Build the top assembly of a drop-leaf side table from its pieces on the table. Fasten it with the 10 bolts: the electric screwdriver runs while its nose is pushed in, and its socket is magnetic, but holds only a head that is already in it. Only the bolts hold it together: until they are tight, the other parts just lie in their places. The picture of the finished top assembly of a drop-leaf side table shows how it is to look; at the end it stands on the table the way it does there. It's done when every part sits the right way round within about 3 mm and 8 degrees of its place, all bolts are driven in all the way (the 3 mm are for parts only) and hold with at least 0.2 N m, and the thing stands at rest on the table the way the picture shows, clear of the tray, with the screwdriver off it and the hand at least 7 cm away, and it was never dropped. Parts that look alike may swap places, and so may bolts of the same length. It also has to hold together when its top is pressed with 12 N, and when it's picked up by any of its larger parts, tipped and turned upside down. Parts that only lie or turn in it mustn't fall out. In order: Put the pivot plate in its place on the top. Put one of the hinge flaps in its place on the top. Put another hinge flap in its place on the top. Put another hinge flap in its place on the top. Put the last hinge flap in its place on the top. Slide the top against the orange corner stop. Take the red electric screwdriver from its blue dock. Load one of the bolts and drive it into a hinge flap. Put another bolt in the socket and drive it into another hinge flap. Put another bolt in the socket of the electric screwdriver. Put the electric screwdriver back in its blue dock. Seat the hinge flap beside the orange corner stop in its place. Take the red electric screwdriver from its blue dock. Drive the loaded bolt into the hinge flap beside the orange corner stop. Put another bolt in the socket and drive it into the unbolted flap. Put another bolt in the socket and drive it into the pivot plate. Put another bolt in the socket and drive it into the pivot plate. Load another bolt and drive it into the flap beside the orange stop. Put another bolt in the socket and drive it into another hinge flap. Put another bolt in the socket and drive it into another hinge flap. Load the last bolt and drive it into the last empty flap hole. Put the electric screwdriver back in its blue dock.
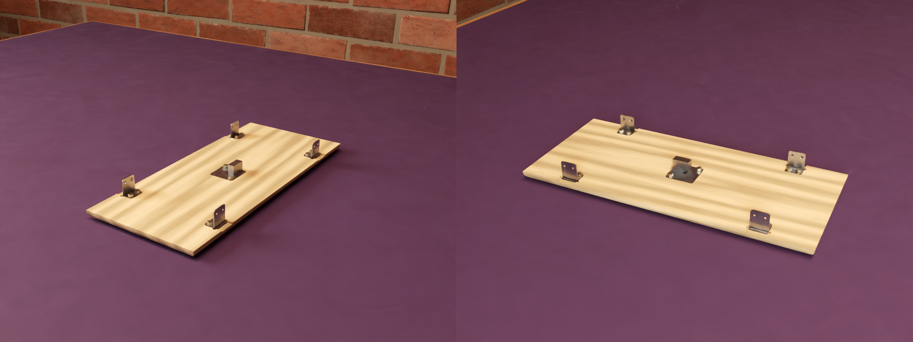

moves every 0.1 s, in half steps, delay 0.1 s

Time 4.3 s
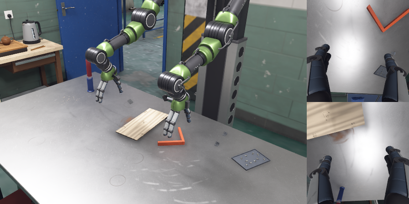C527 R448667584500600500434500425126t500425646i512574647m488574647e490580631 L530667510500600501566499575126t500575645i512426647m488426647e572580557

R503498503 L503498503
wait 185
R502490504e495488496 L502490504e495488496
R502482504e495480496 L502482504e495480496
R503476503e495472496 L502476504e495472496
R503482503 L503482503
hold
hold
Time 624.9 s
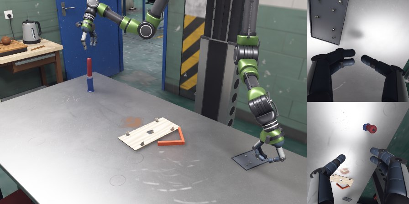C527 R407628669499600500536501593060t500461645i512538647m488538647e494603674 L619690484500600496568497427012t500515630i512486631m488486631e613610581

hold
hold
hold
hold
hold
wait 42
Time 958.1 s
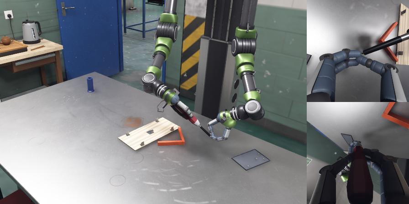C527 R544668538573567484474548584019t500482644i512519646m488517646e520598633 L573697532446583485433468567000t500504628i512498629m488496630e613605598

hold
Lt500498499
L500500503
hold
hold
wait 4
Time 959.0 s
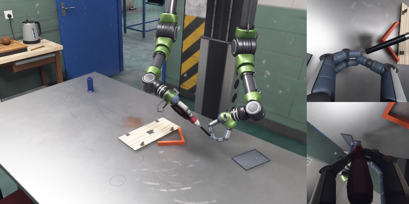C527 R544668537573567484474548584019t500482644i512519646m488517646e520598633 L574698532446583485433468567000t500504628i512498629m488496630e613605597

hold
hold
hold
hold
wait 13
R497496503 L506500500501500498500t500499500i500499500m500501499
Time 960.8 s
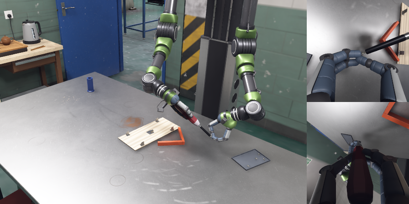C527 R544668537573567484474548584019t500482644i512519646m488517646e520598633 L574698532446583485433468567000t500504628i512498629m488496630e613605597

R490492505500500503500 L515502497501500496500t500504501i500495501m500497500
R478486510502502507500 L532506490503500490500t500509501i500490501m500492500
R462480517505504515500 L550508485506502484500t500511501i500489501m500491500
R443480527508504528500 L570510476508504475500t500508501
R424480537512506539500 L590512469510506467500
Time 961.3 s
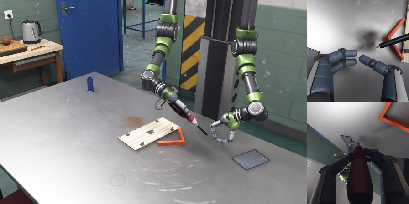C527 R540667539569571485472545585019t500482644i512519646m488517646e520599636 L579699530451586487432471567007t500513629i512489630m488489630e613605596

R409480546514510549500 L602514463512506461500m500498500
R401478552517512557500 L609514462512508458500
R395478555518512562500 L610514460514508456500
R394478557519512564500 L613514460512508455500
R395482555518512562500 L612514458512508455500
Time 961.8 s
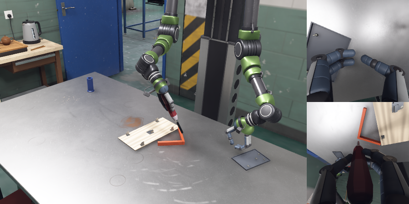C527 R521664548539591490465525590019t500482644i512519646m488517646e523602648 L600702523474596497429483568012t500515630i512486630m488486630e615604586

R400488549518512560500 L607514457514508456500
R414496542514510551500 L596514461512506461500
R433504532512508542500 L580516468510506467500
R455512525509506529500 L558518478508504475500
R474516518 L536520489504502483500
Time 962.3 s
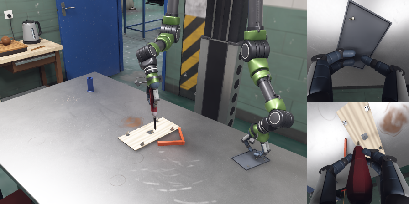C527 R503664556505600498467503594019t500482645i512519646m488517646e526604655 L620706515500600505430496571012t500515630i512486630m488486630e618602571

R487514510 L520516496
hold
hold
hold
R500498503
hold
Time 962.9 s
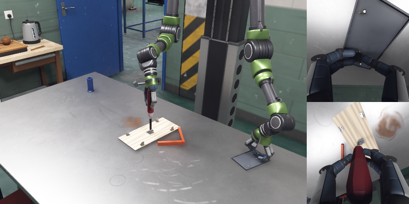C527 R500666558500600500468500595019t500482645i512519646m488517646e526604655 L623709514506600507430499571012t500515630i512486630m488486630e620600564

hold
L500498503
hold
hold
hold
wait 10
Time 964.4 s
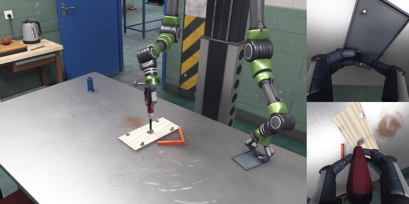C527 R501666558500600500468500595019t500482645i512519646m488517646e526604655 L623709514506600507430499571012t500515630i512486630m488486630e620600564

hold
hold
hold
hold
hold
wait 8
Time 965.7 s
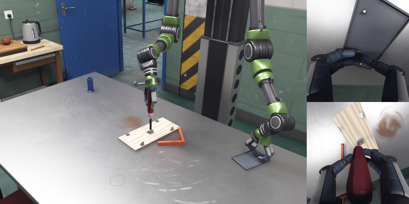C527 R501666558500600500468500595019t500482645i512519646m488517646e526604655 L623709514506600507430499571012t500515630i512486630m488486630e620600564

hold
hold
hold
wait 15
R497498503 L500504503500498500500
R496500502 L500512506500496500500
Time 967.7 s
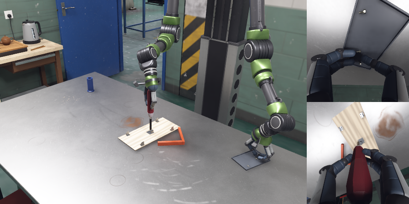C527 R501666558500600500468500595019t500482645i512519646m488517646e526604655 L623709514506600507430499571012t500515630i512486630m488486630e620600564

R496506502 L500518506
R497514503 L499518504
R500518503 L500516503
R500516503 L500512500
R500512503
